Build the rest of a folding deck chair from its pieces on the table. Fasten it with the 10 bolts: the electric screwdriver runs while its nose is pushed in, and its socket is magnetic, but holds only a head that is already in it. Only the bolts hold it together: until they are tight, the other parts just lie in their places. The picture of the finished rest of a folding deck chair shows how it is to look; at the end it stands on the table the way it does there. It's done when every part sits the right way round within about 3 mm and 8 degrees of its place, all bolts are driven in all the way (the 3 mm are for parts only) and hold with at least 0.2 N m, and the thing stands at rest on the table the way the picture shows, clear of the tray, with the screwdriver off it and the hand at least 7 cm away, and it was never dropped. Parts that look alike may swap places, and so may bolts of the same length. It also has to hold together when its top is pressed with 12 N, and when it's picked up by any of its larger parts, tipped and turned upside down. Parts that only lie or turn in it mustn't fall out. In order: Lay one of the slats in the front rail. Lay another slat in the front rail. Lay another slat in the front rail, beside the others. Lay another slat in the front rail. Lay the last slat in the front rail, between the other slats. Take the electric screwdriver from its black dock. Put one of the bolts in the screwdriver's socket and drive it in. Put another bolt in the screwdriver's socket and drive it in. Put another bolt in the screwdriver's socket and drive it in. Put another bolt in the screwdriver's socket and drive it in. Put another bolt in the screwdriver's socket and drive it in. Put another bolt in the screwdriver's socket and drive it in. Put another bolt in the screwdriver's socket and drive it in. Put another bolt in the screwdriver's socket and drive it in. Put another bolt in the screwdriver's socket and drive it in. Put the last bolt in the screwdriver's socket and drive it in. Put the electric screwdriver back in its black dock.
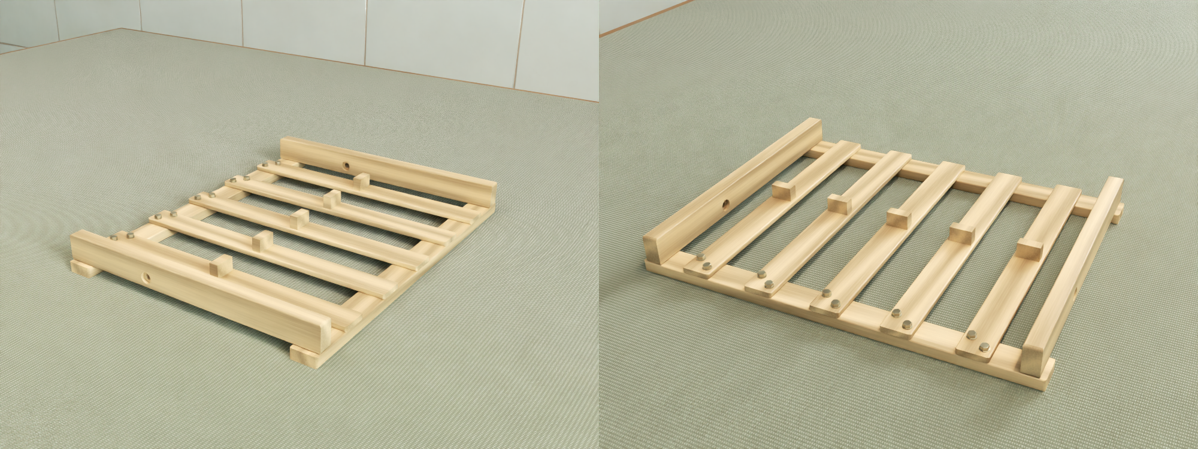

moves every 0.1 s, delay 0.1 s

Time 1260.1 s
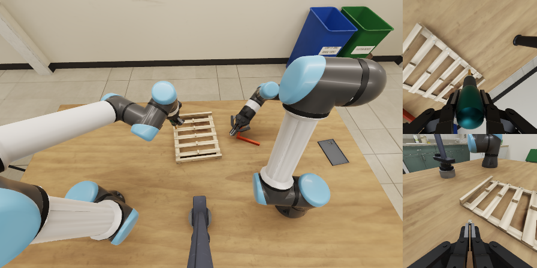C558 R540697375441548435426500568002 L465664375494594535421474556037

L527484500497497499500
L537486501495495499500
L544488500494494499500
L548488499493494498500
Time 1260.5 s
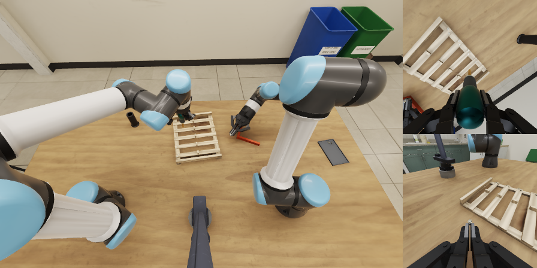C558 R540697375441548435426500567002 L481656375492596528417478551037

L547488500493494497500
L547488500493494497500
L546488499493494497500
L546488499493494497500
